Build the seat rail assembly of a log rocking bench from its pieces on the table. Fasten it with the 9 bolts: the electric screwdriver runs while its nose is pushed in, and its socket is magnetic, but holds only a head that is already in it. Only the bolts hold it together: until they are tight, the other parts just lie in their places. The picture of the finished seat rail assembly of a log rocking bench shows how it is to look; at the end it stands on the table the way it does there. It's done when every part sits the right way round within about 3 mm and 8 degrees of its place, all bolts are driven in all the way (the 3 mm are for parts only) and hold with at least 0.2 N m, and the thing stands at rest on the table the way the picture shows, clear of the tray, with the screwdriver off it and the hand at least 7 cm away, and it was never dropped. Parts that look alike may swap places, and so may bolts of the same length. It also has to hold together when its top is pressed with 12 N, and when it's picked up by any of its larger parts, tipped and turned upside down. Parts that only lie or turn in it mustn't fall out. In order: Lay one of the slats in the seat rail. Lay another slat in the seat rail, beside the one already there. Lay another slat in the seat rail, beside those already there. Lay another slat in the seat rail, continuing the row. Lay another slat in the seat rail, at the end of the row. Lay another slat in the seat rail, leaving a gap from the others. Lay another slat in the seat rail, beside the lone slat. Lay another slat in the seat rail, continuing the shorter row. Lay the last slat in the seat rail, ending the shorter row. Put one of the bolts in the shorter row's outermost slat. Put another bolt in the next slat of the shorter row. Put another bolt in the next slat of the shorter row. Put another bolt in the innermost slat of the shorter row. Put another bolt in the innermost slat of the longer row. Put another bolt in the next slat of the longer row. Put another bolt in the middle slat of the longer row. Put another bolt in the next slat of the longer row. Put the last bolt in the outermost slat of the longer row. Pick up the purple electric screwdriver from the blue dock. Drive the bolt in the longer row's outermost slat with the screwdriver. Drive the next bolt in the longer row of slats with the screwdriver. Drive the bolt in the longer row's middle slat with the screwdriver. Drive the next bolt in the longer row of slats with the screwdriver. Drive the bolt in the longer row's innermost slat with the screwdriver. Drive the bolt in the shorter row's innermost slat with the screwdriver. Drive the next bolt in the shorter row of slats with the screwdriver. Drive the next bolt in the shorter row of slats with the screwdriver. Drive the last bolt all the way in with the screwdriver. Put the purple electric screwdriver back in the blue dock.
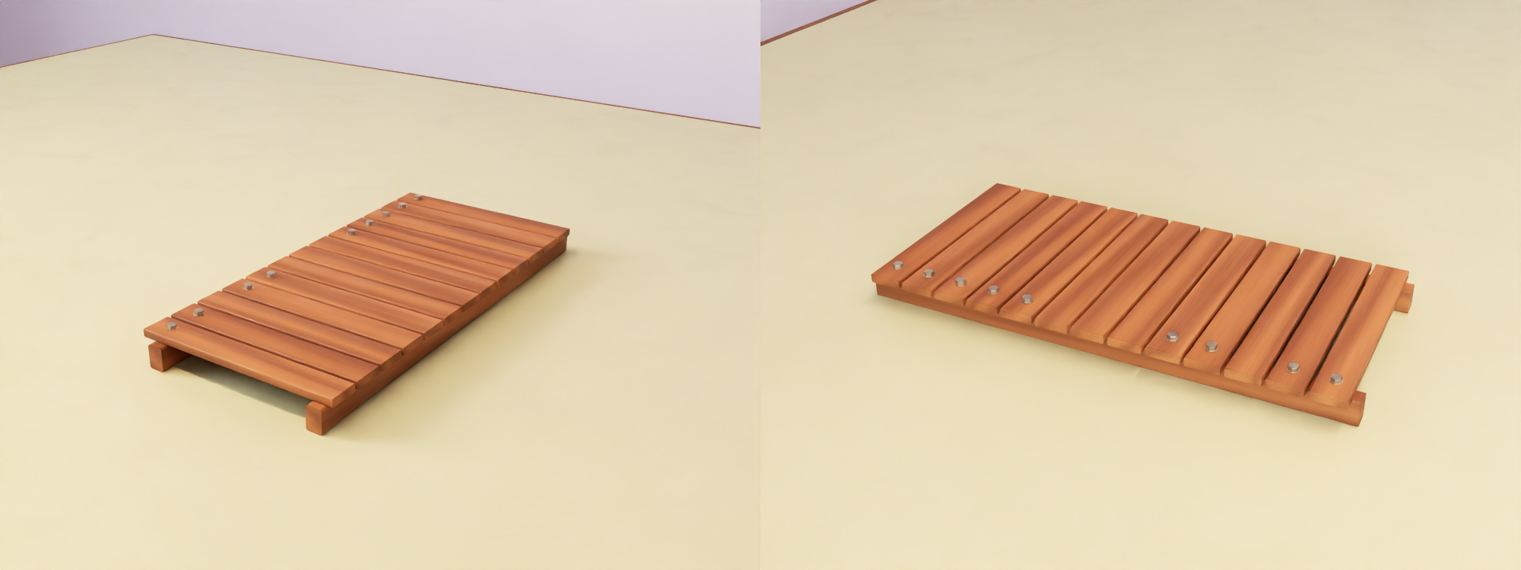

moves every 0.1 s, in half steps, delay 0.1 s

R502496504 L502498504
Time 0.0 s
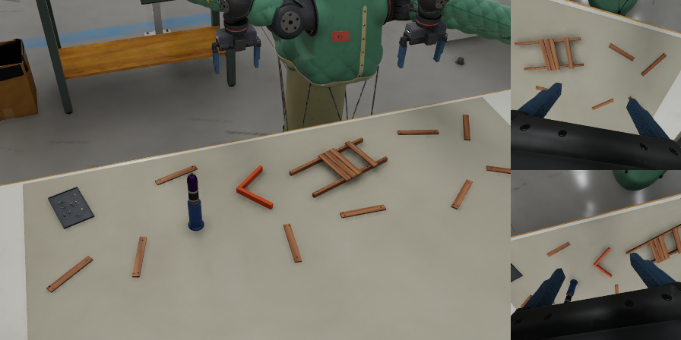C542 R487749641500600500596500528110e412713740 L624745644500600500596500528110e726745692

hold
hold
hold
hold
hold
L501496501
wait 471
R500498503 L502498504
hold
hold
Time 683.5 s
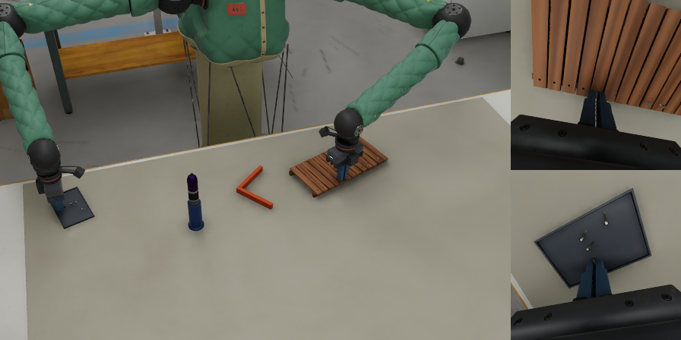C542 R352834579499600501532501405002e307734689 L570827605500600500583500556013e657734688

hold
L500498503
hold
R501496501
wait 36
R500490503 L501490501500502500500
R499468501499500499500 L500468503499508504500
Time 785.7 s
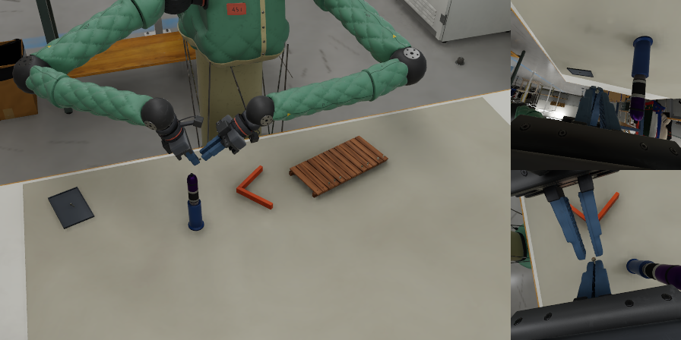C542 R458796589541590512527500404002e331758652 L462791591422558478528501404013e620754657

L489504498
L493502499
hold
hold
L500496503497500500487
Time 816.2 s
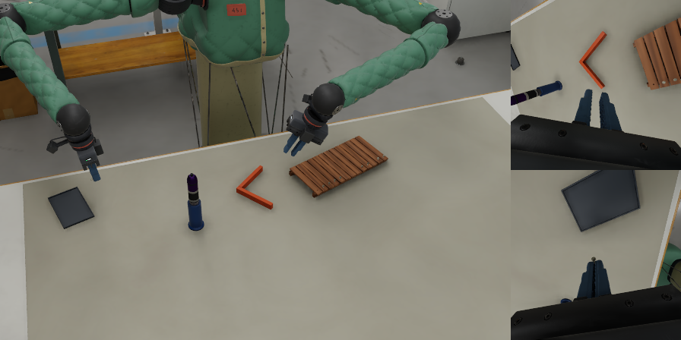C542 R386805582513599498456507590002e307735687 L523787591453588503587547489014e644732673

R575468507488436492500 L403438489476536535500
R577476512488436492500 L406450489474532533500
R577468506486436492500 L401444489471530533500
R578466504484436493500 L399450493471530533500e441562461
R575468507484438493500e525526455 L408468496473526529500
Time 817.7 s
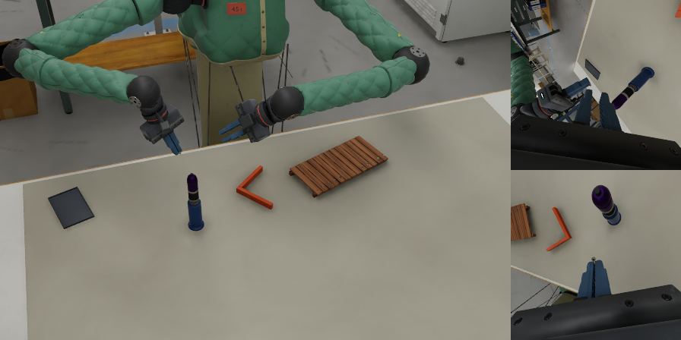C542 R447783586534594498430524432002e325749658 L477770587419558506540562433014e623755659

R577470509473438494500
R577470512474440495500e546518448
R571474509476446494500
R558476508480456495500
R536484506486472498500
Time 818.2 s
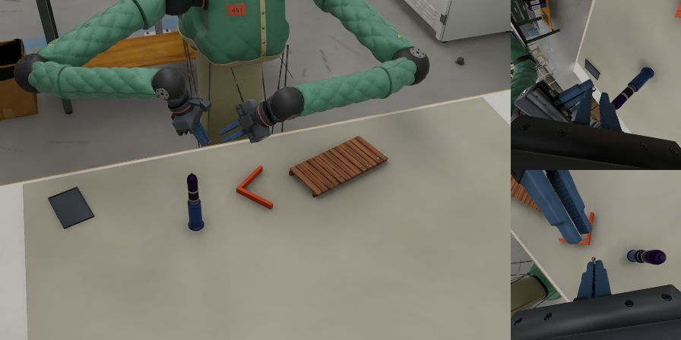C542 R468776588541591497480506402002e336754645 L477770587419558506540562433014e623755659

R517490505493486499500
hold
hold
hold
hold
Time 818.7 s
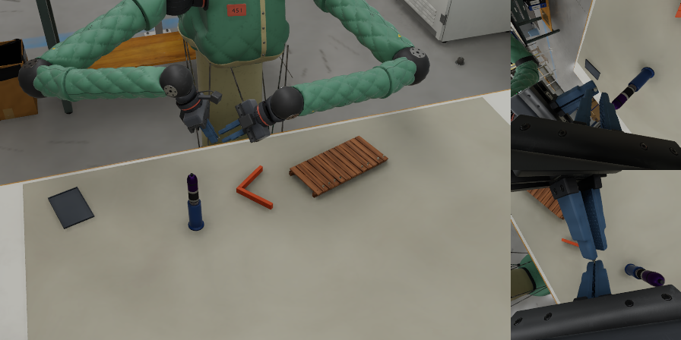C542 R472774589543590497493500400002e338755643 L477770587419558506540562433014e622755659

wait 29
L499498504
L493502507
L489504509
L488504507
L492502506
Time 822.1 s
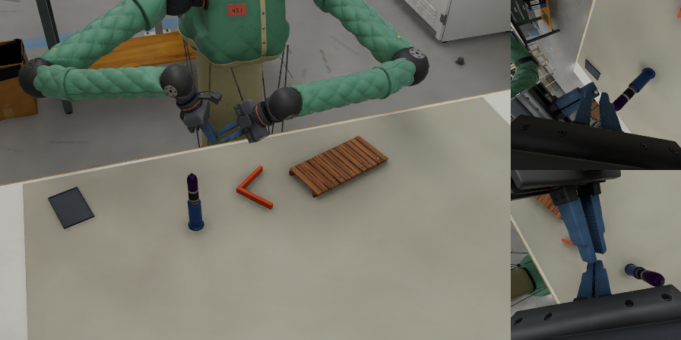C542 R472774589542590497493500400002e338755643 L476771588419558506540562433014e622756659

hold
hold
L503498503500500500486
hold
hold
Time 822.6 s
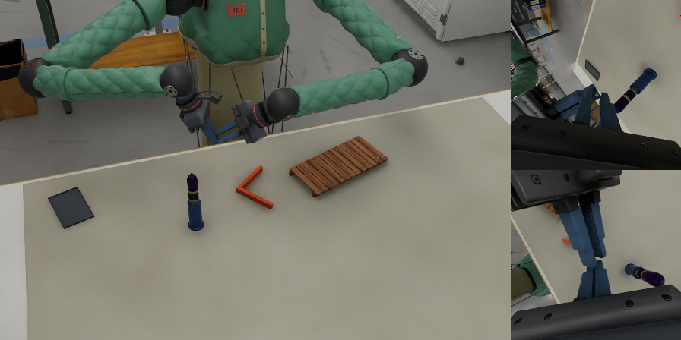C542 R472774589542590497493500400002e338755643 L475772588419558506540562433009e621756658

L500496503
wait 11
R503498503500500500514
R503498503500500500508
hold
R501496501
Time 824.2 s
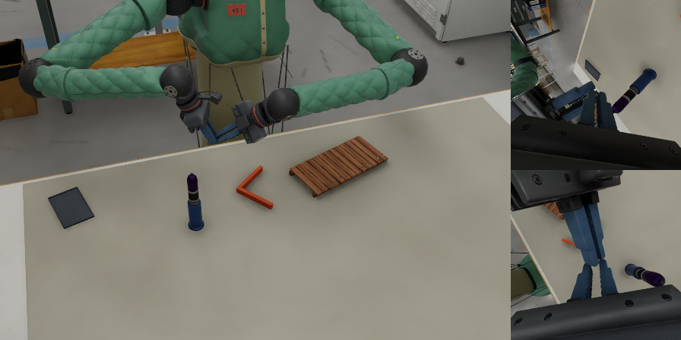C542 R473775589543590497493501400016e339755643 L475771588419558506540562433006e621756658

hold
hold
R500494503 L506496503
R492480500500502506500 L526488502506496497500
R481470494502504513500 L551484501512490490500e521468506
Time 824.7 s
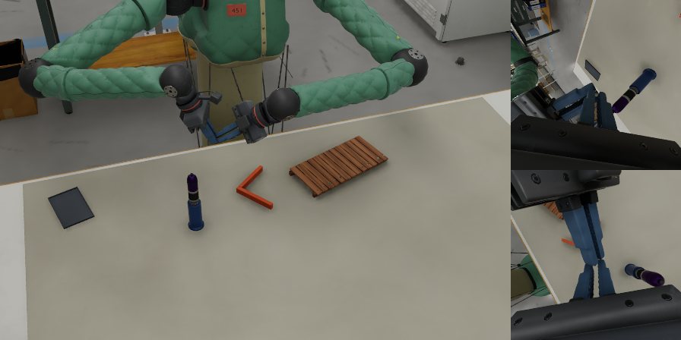C542 R472774588542591497493501400009e339755643 L476771588419558506540563433006e621756658

R475484468505508524500 L579502506522480477500
R468504443507514534540 L598528509529472467500
R461510425506516541540 L601550507531466464500e536444520
R450506415506516544540 L601560507533462462500
R452506420504514537540 L599562508531460461500
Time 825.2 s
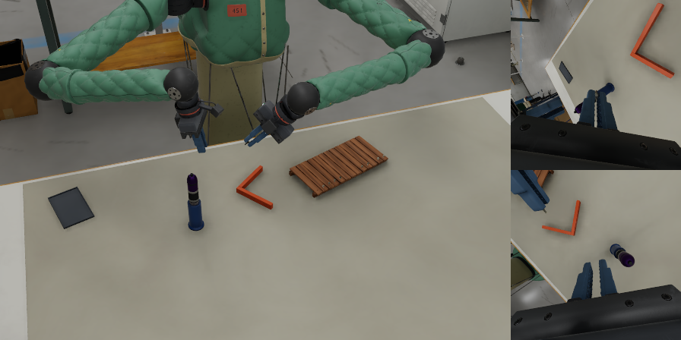C542 R463773575516599499482502402024e346752635 L498778589435576504569561462006e633743664

R461516436501510525521 L599560511526460461500e520452513
R475526460499506516500e525504482 L602558511523456461500
R490528485 L601556509520456461500
R497516497499500501500 L602554511517454461500
L605562511514452461500
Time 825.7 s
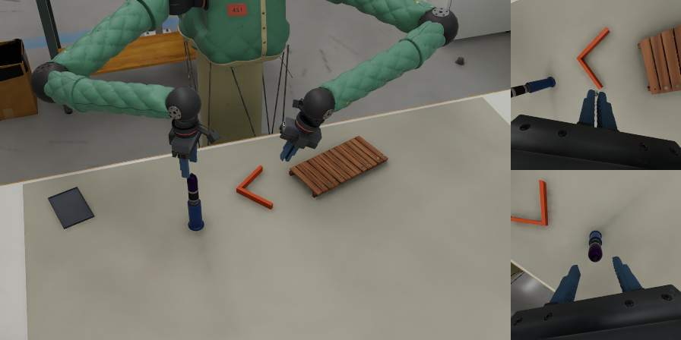C542 R456779562500600500475500403056e352750630 L525795590464593502593536507006e641727670

L601562507510452463500
L592568507507452466500
L572574507503454467500e487498488
L550574508502460472500
L524562506501476482500
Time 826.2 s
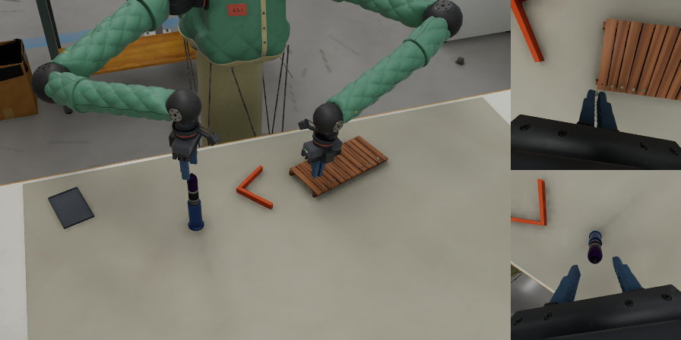C542 R456779562500600500475500403056e352750630 L549814592494600500586505550006e643722673

L507546504500492492500
L503524503
L500506503
L500496503499500501500
hold
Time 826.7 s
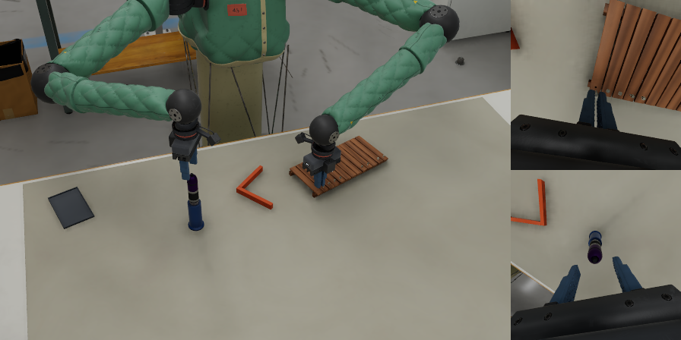C542 R456780562500600500475500403056e352750630 L551823592501600500583499556006e641725671

hold
hold
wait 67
L500498503
L500504503
L500510503
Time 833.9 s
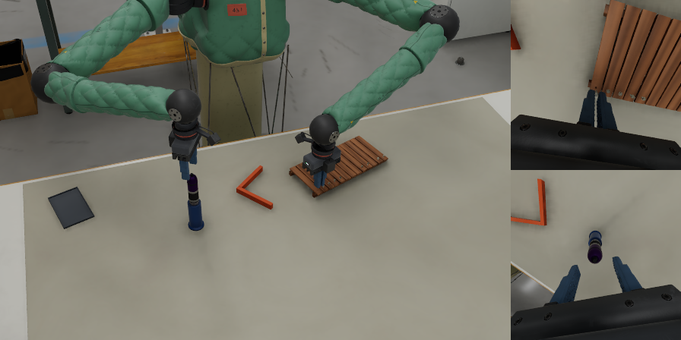C542 R456780562500600500475500403056e352750630 L550823592500600500583500556006e641725671

L500512503e488510489
L500508503
L499502501
L500502503
hold
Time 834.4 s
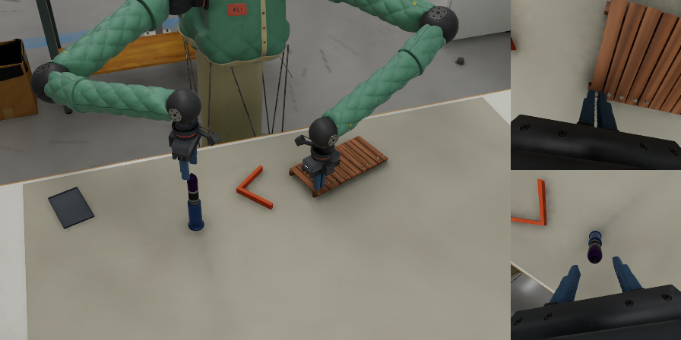C542 R456780562500600500475500403056e352750630 L550826592500600500583500556006e641726670

hold
hold
hold
hold
hold
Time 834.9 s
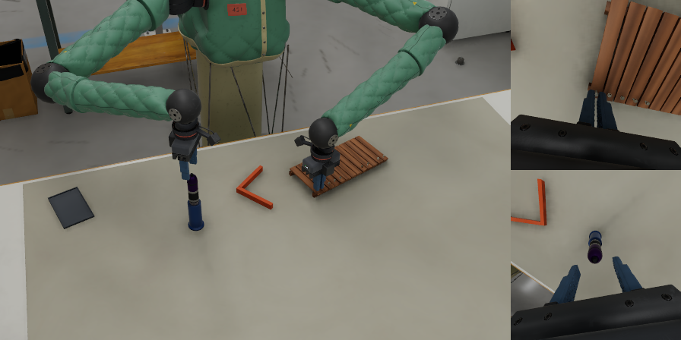C542 R456780562500600500475500403056e352750630 L550826592500600500583500556006e641726670

hold
hold
hold
L501498501
L501500501
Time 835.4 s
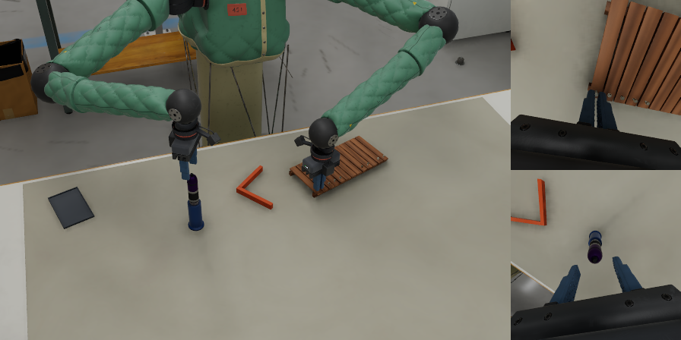C542 R456780562500600500475500403056e352750630 L550826592500600500583500556006e641726670

L503502503
hold
hold
L500500503
hold
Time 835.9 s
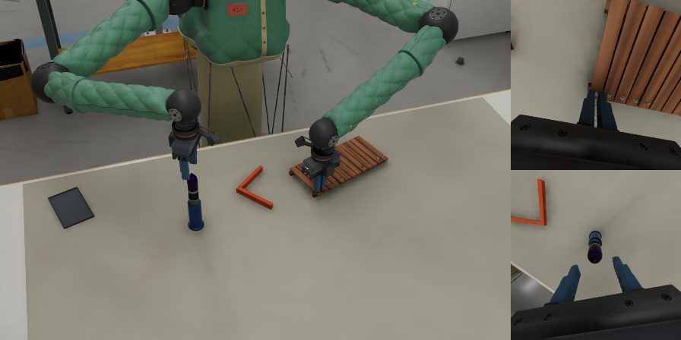C542 R456780562500600500475500403056e352750630 L550827592500600500583500556006e641727670

L500500503
L501500501
L501500501
L501500501
hold
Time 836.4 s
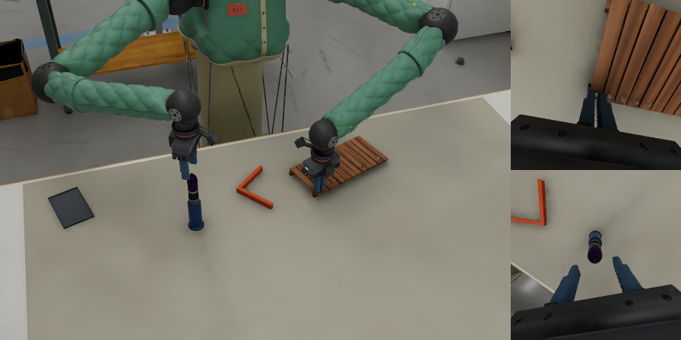C542 R456780562500600500475500403056e352750630 L550828592500600500583500556006e641727670

hold
hold
hold
hold
hold
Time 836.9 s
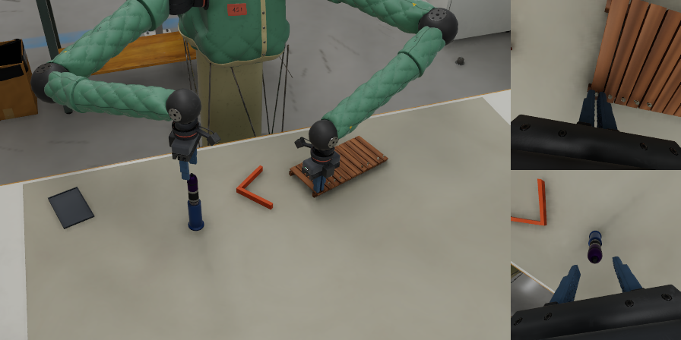C542 R456780562500600500475500403056e352750630 L550828592500600500583500556006e641727670

hold
hold
hold
hold
hold
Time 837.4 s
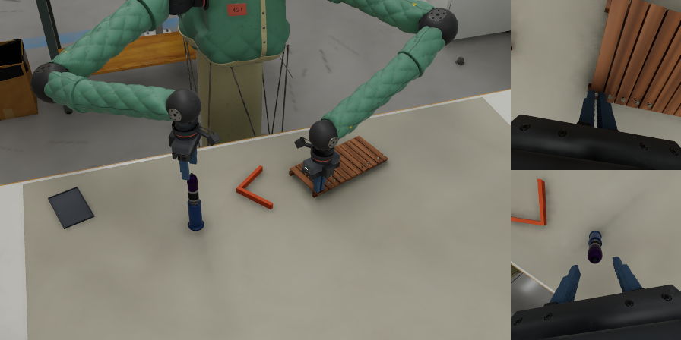C542 R456780562500600500475500403056e352750630 L550828592500600500583500556006e641727670

hold
hold
hold
hold
hold
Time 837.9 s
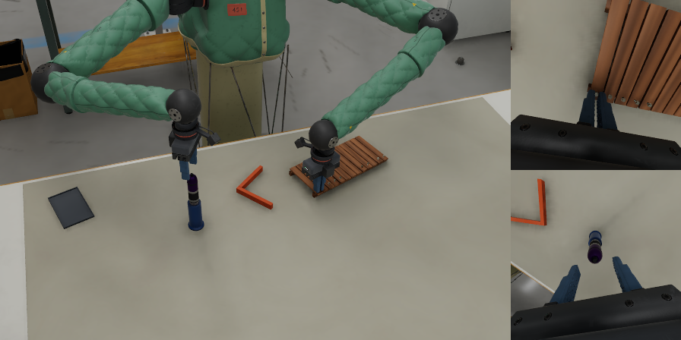C542 R456780562500600500475500403056e352750630 L550828592500600500583500556006e641727670

hold
hold
hold
hold
hold
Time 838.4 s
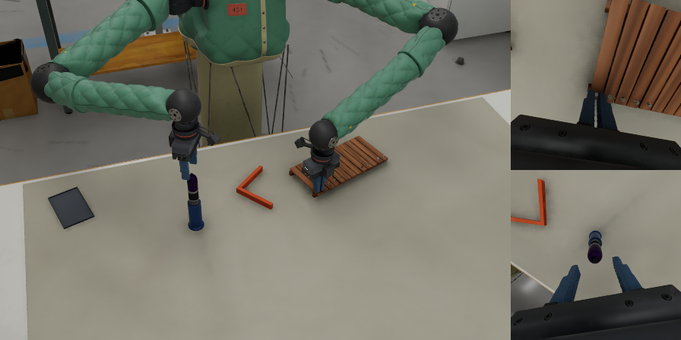C542 R456780562500600500475500403056e352750630 L550828592500600500583500556006e641727670

hold
hold
hold
hold
hold
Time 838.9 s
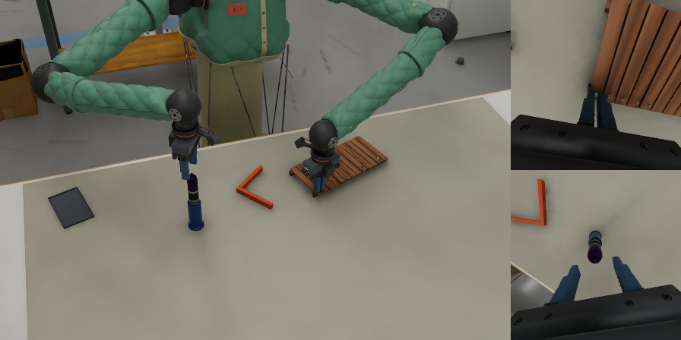C542 R456780562500600500475500403056e352750630 L550828592500600500583500556006e641727670

hold
hold
hold
hold
hold
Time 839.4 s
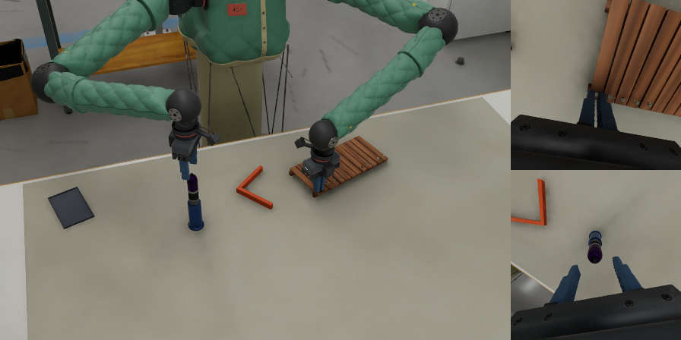C542 R456780562500600500475500403056e352750630 L550828592500600500583500556006e641727670

hold
hold
hold
hold
hold
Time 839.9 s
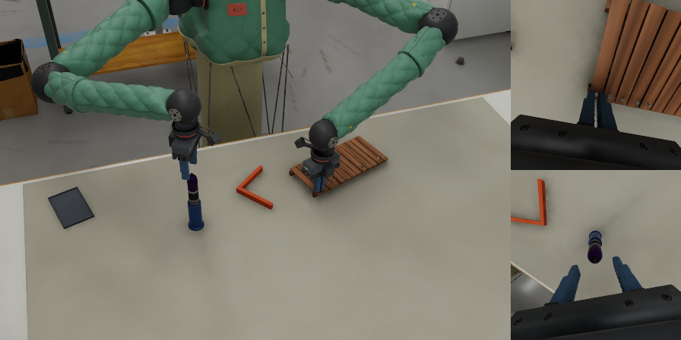C542 R456780562500600500475500403056e352750630 L550828592500600500583500556006e641727670

hold
hold
hold
hold
hold
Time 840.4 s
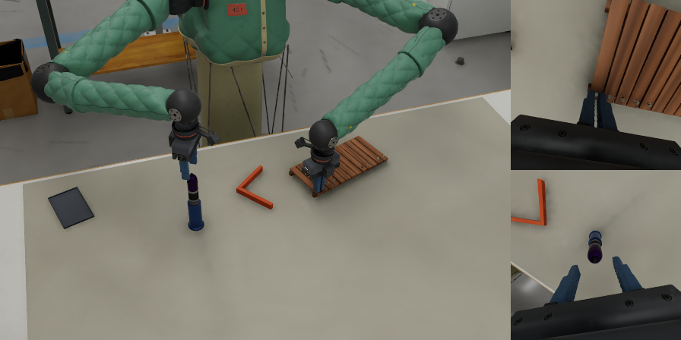C542 R456780562500600500475500403056e352750630 L550828592500600500583500556006e641727670

hold
hold
hold
hold
hold
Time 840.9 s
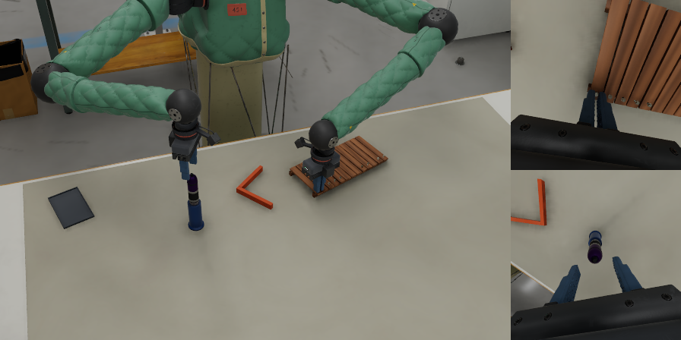C542 R456780562500600500475500403056e352750630 L550828592500600500583500556006e641727670

hold
hold
hold
hold
hold
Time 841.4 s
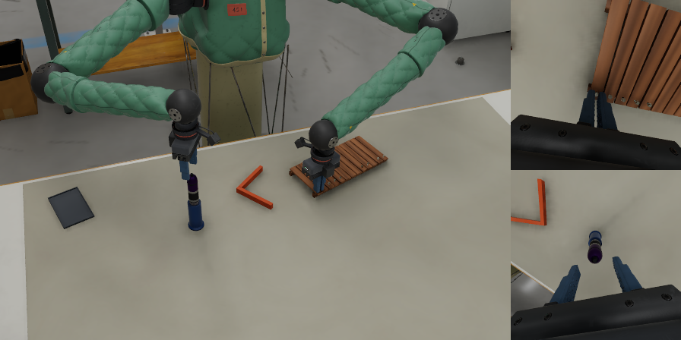C542 R456780562500600500475500403056e352750630 L550828592500600500583500556006e641727670

hold
hold
hold
hold
hold
